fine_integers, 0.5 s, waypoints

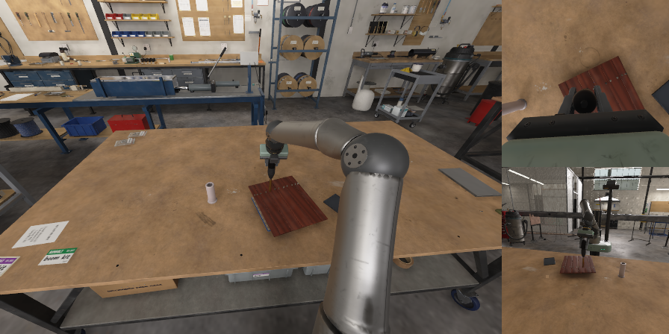R 699 -16 962, 42 -6 -91, -11 -99 1, 33. Base. Camera 19 142 1455, 80 -7 -60, -9 -100 0
69927,-1573,96242,30304,-1710,6722,3344,0,0,0

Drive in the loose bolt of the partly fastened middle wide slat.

70326,-3328,97889,30322,-1720,6702,127,1,81,0
